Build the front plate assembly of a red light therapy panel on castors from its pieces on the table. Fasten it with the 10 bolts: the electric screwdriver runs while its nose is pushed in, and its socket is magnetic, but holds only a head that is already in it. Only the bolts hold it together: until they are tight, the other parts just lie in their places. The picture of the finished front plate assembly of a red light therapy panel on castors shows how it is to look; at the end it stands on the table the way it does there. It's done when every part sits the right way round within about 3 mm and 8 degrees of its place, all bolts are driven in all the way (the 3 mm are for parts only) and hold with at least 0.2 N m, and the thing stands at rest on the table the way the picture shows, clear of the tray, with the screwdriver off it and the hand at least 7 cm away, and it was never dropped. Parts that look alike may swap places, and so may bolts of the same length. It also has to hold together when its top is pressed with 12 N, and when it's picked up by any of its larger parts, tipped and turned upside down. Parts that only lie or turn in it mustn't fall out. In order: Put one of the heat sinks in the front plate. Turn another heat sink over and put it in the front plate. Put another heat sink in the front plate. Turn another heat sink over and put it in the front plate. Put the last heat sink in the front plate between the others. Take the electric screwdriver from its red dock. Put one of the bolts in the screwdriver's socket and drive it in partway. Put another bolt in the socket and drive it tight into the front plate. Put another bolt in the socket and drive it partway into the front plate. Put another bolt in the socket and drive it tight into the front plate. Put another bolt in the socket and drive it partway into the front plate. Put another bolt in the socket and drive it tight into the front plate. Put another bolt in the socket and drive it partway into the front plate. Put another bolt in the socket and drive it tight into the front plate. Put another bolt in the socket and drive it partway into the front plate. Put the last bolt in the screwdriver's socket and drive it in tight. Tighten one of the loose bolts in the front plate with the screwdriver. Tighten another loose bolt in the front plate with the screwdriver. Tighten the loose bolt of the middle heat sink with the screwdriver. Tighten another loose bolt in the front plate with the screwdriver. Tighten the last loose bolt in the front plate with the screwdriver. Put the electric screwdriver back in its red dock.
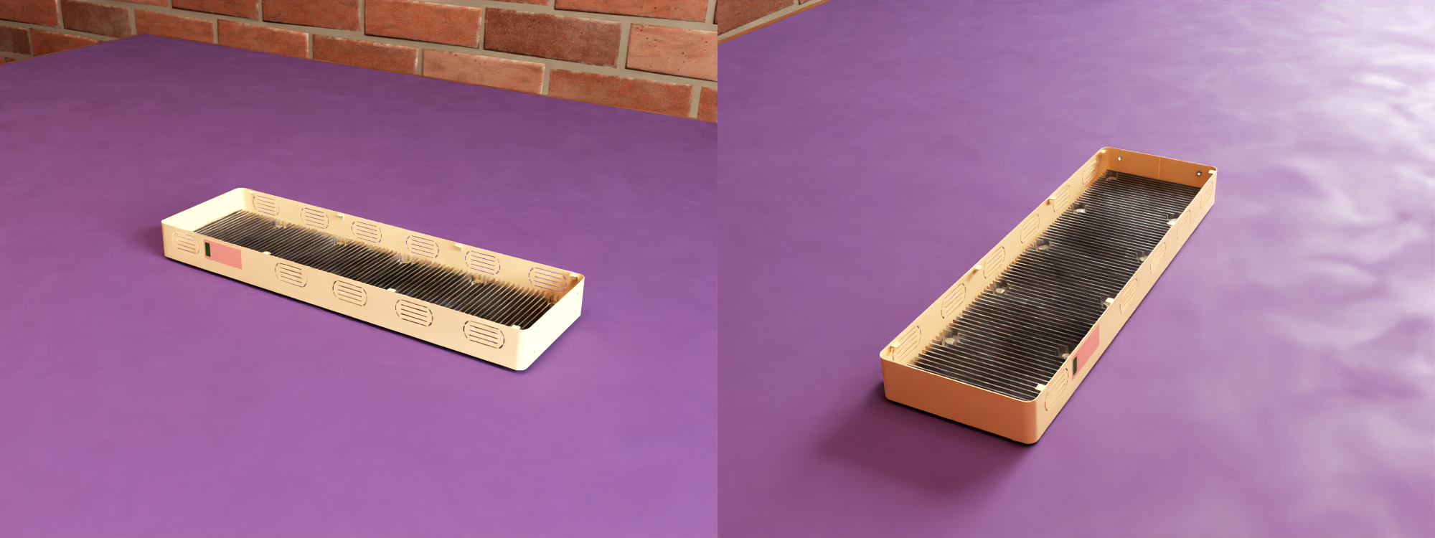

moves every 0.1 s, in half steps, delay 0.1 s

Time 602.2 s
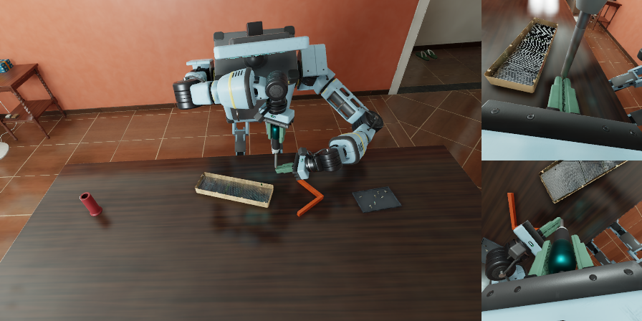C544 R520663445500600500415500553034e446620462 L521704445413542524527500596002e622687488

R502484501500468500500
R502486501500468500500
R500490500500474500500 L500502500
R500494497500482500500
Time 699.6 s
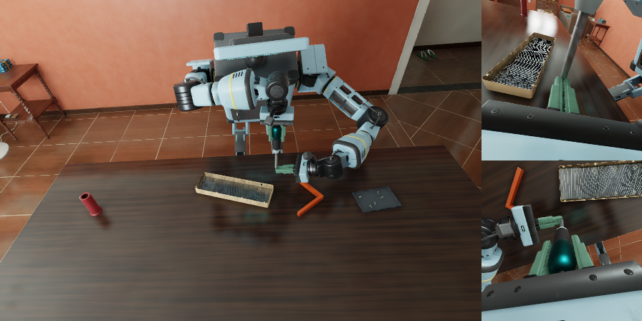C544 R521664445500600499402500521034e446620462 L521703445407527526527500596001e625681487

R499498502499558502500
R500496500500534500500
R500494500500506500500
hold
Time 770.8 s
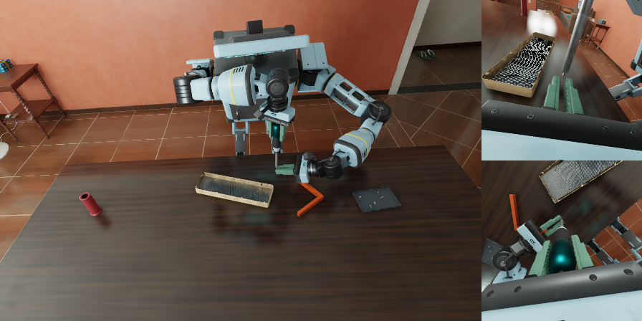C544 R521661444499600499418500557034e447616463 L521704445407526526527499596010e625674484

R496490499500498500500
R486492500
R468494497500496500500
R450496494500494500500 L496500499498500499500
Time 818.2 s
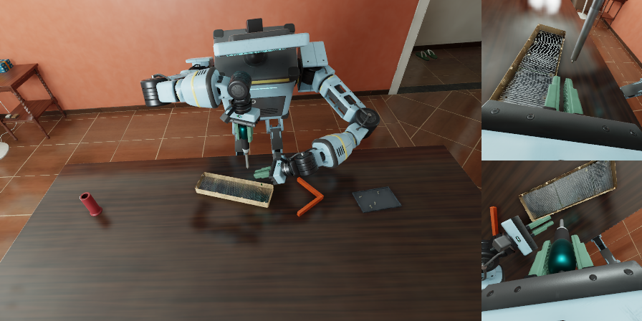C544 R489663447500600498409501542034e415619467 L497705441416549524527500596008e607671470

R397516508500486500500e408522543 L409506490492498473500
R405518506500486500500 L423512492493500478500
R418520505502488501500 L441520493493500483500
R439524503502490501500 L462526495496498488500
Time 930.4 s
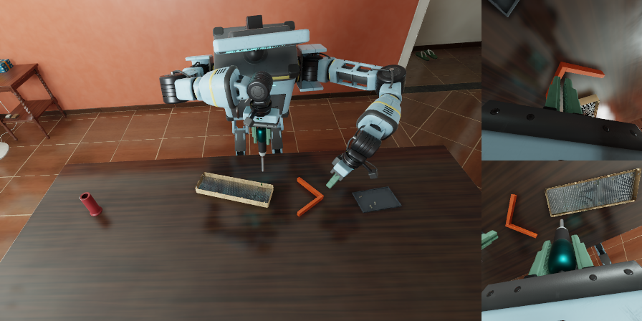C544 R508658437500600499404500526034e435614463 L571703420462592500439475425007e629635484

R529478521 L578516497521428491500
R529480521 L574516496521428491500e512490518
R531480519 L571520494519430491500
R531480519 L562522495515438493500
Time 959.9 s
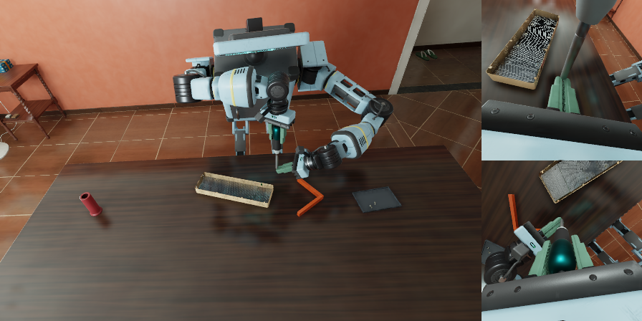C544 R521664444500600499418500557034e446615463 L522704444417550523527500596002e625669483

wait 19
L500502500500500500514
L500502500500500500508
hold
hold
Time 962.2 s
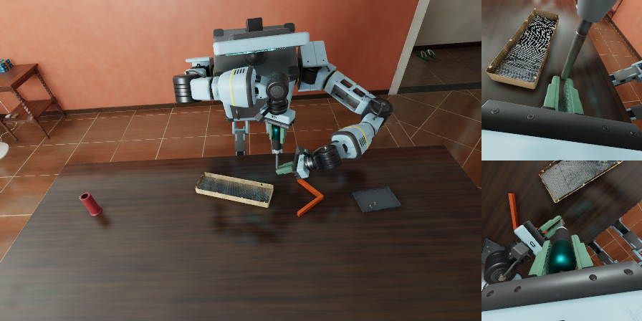C544 R521664445500600499417501556034e446615463 L522704444416550523527500596010e625669483

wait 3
R500496500
R499494502
R499488502499500502500
R500484500
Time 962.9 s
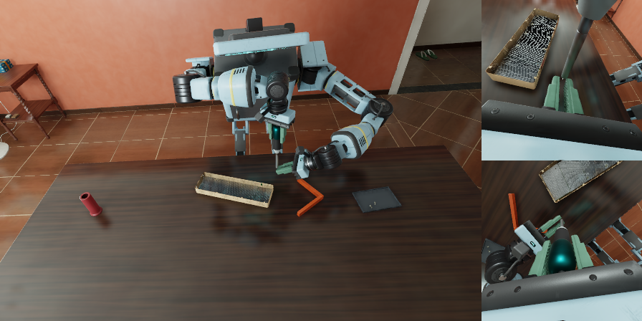C544 R521664445500600499417500556034e446615463 L522704444417550523527500596010e625669483

R501484498
R500486500
R497490500
R492494497500498500500
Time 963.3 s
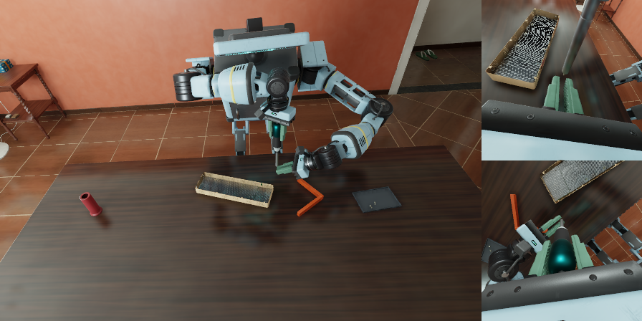C544 R521661444499600499417500556034e447613464 L522704444417550523527500596010e625669483

R480500491500490500500
R466506486500484500500
R447514477501478498500
R432522471501472498500
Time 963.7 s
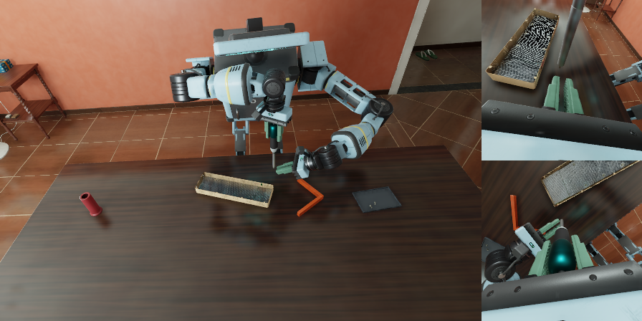C544 R517661443499600499414500551034e443614463 L522704444416550523527500596010e625669483

R434532473500470500500
R443536477500474500500
R460536484502482501500 L497500493500502500500
R477532491500490503500 L490500483502506501500
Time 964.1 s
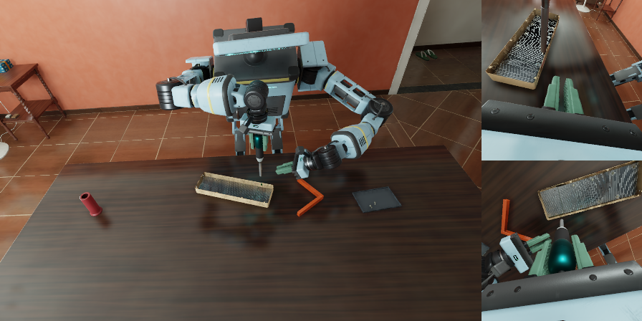C544 R503668437501600499405501532034e430620462 L522704444417550523527500596010e625669483

R489524495499494502500 L480498466502512504500e457502464
R497514498 L474498450503518507500
R500508500 L468496441503522507500
L467498440503524507500
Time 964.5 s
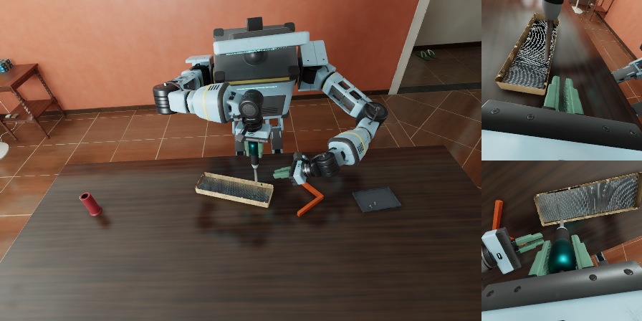C544 R500673435500600499404500526034e427623462 L518704437418547531535499594010e616670476

L467500442503522507500
L473510449503518507500
L480518459501514506500
L490524476500508503500
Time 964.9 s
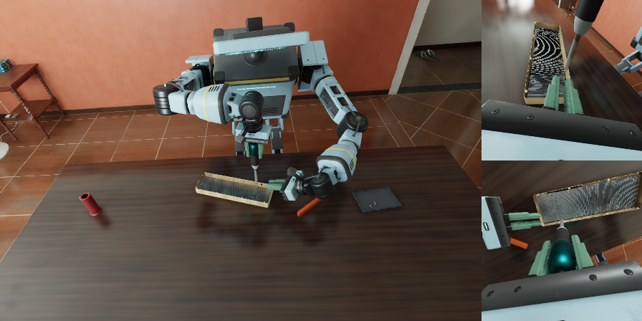C544 R500674435500600499404500526034e427623461 L511704425422542546550500586010e593671465

L495526489500504500500
L500522497
L498514499
hold
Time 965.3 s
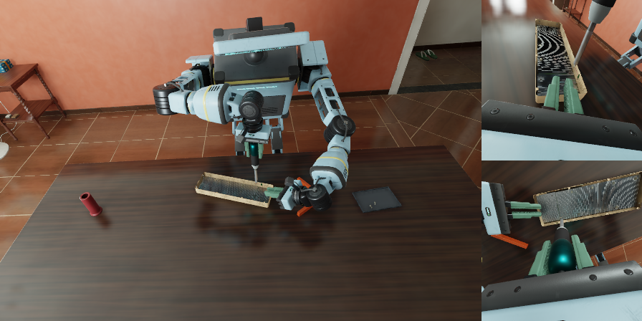C544 R500674435500600499404500526034e427623461 L510709421423540550554500584010e583673463

hold
hold
hold
hold
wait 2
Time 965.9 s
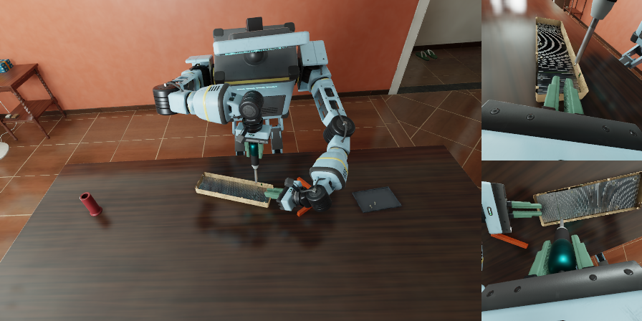C544 R500674435500600499404500526034e427623461 L510710421423541550554500584010e583673463

hold
hold
hold
hold
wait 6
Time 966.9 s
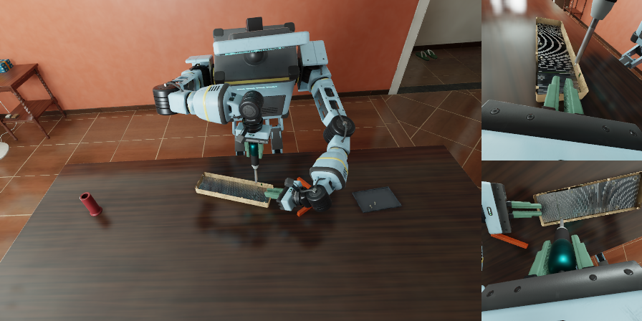C544 R500674435500600499404500526034e427623461 L510710421423541549554500584010e583673463

hold
hold
hold
hold
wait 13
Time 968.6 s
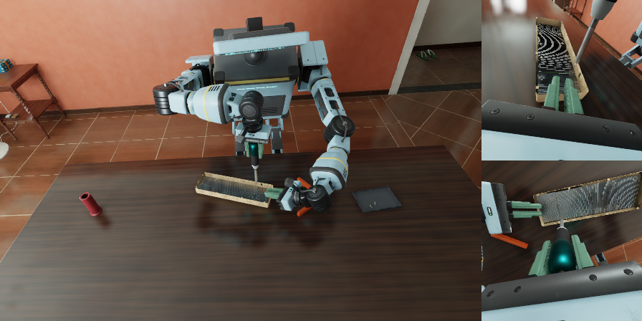C544 R500674435500600499404500526034e427623461 L510710421423541550554500584010e583673463

hold
hold
hold
hold
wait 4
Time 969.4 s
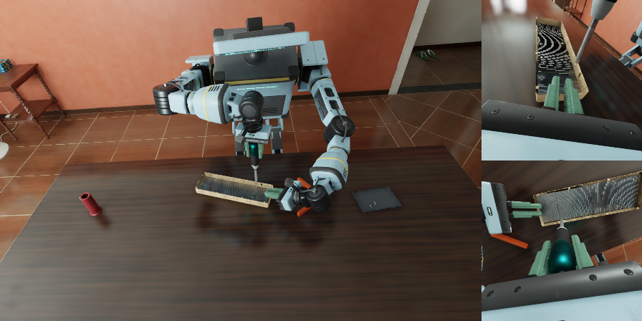C544 R500674435500600499404500526034e427623461 L510710421423541550554500584010e583673463

hold
hold
hold
hold
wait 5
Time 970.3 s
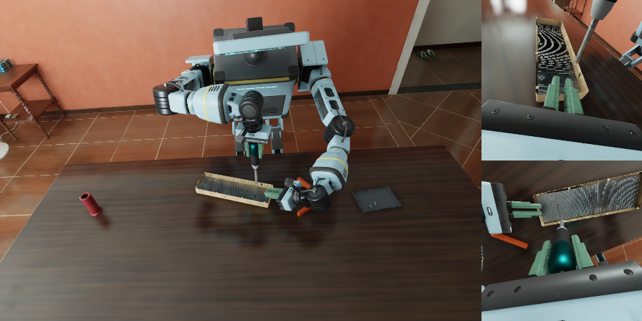C544 R500674435500600499404500526034e427623461 L510710421423541550554500584010e583673463

hold
hold
hold
hold
hold
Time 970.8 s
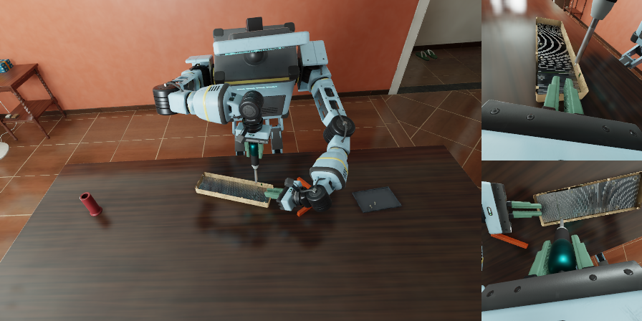C544 R500674435500600499404500526034e427623461 L510710421423541550554500584010e583673463

hold
hold
hold
hold
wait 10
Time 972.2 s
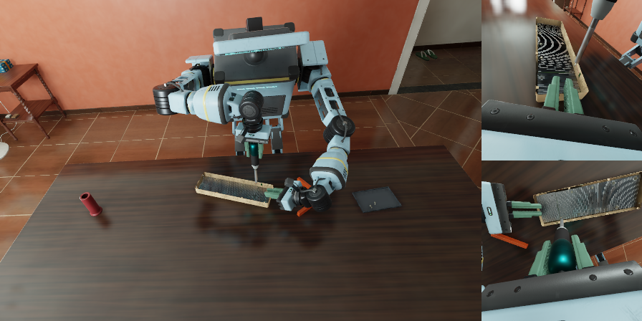C544 R500674435500600499404500526034e427623461 L510710421423541550554500584010e583673463

hold
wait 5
R501502498
R501506496
R499508494
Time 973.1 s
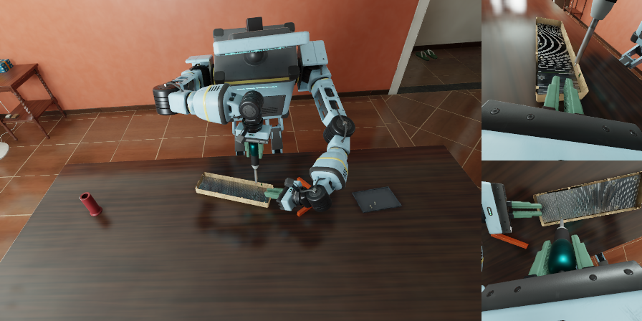C544 R500674435500600499404500526034e427624461 L510710421423541549554500584010e583673463

R500508497
R501510498
R500510500
R500510500
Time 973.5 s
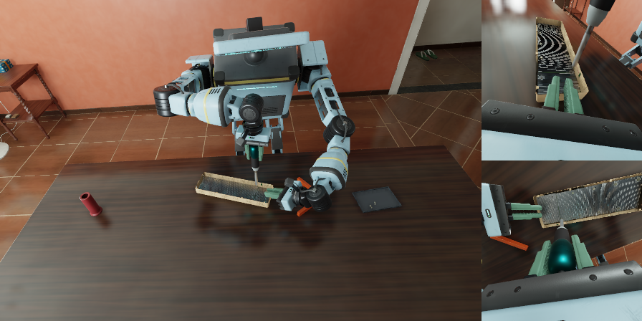C544 R500676434500600499404500526034e427625461 L510710421423541549554500584010e583673463

R502508501
R502506501
R502506501
R502506501
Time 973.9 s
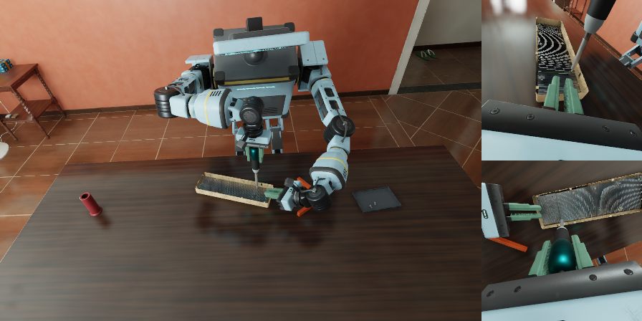C544 R500679435500600499404500526034e427626461 L510710421423541550554500584010e583673463

R500504500
hold
R500500500
R500500500
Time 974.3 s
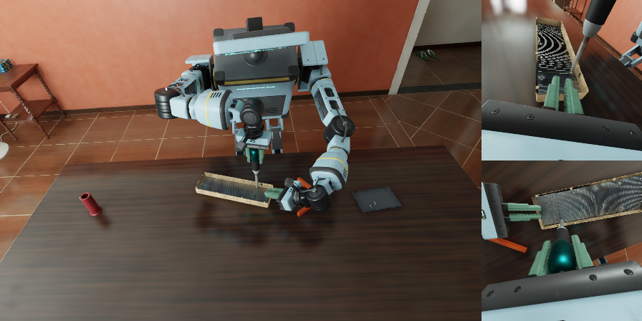C544 R500680435500600499404500526034e427627461 L510710421423541550554500584010e583673463

R500502500
R500498500
R500500500
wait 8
R500502500
hold
hold
hold
R497502500
hold
R496502502
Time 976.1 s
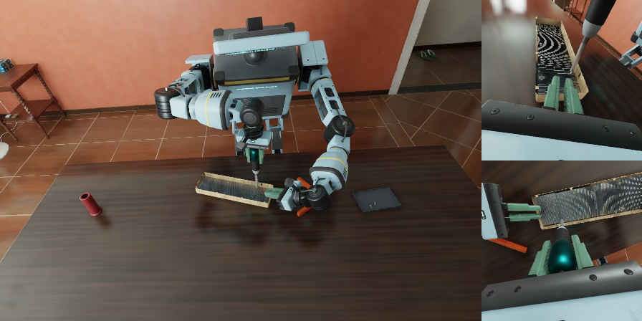C544 R500680435500600499404500526034e427627461 L510710421423541549554500584010e583673463

hold
R500496500
R501498498
R503498500
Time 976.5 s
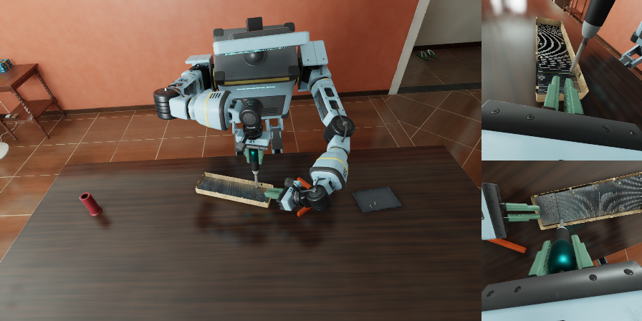C544 R500681435500600499404500526034e427627461 L510710421423541550554500584010e583673463

hold
hold
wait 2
R500500500
hold
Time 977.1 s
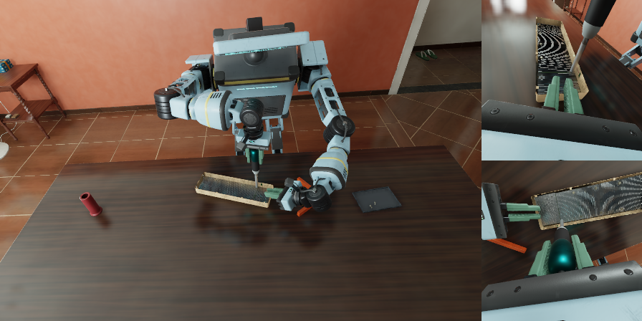C544 R500681435500600499404500526034e427627461 L510710421423541549554500584010e583673463

R499502502
hold
R500500500
R501500498
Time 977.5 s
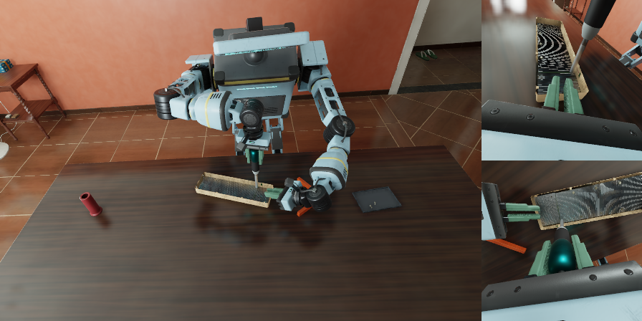C544 R500681435500600499404500526034e427627460 L510710421423541549554500584010e583673463

hold
R502500501
R502502501
hold
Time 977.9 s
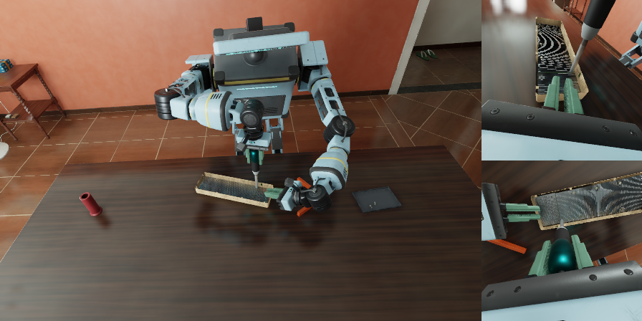C544 R500681435499600499404500526034e427627460 L510710421423541549554500584010e583673463

hold
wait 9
L500504500
L500508500
L501512498
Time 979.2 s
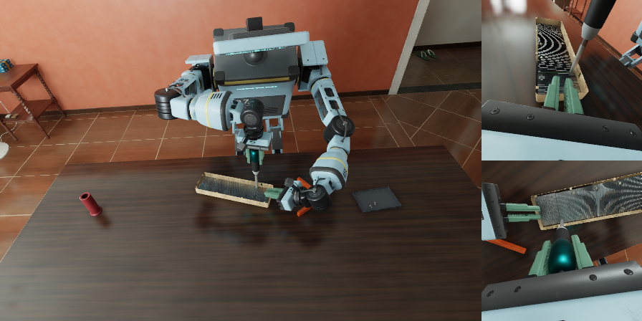C544 R500681435499600499404500526034e427627460 L510710421423541549554500584010e583673463

L501514498
L500512500
L502512501
hold
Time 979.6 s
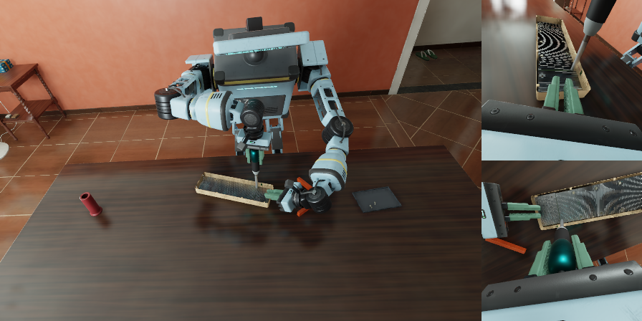C544 R500681435499600499404500526034e427627460 L510712421423540550554500584010e582674463

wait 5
R501504498
R501508498
hold
R500508500
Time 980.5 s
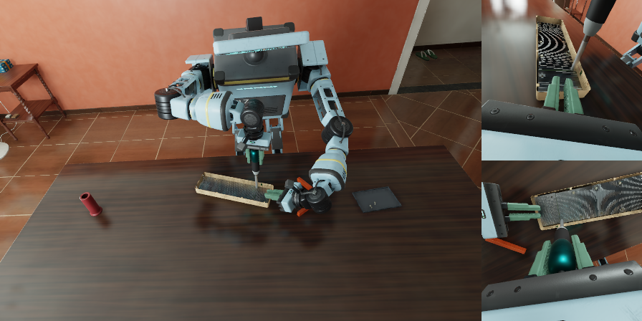C544 R500682435499600499404500526034e428628460 L510712421423540550554500584009e581674463

R500508500
hold
R501510498
hold
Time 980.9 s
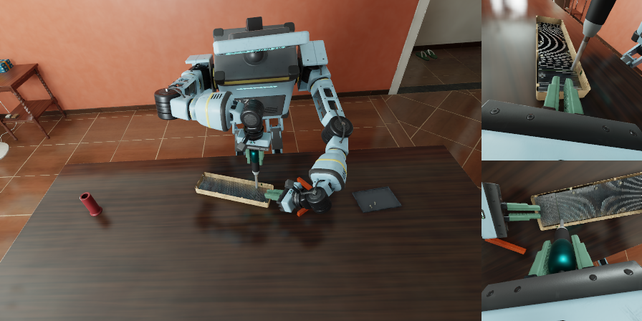C544 R500682435499600498404500526034e427628460 L510712421423540550554500584009e581674463

hold
R500510500
hold
hold
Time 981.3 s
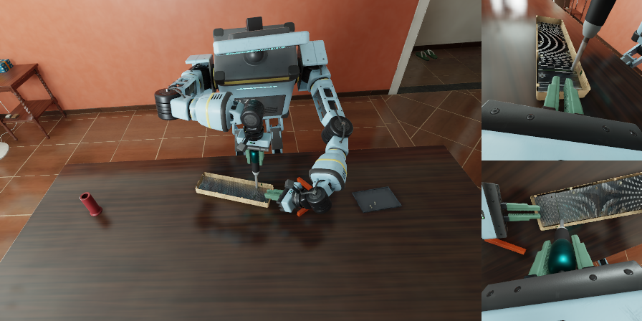C544 R500682435499600499404500526034e427628460 L510712421423540550554500584009e581674463

R501510498
hold
hold
R500510500
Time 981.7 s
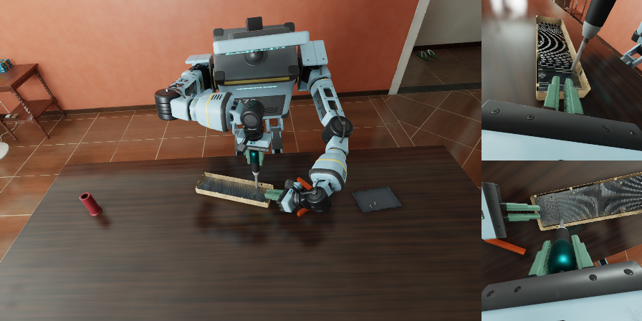C544 R500683435499600499404500526034e427628460 L510712421423540549554500584009e581674463

hold
hold
R501510498
R501512498
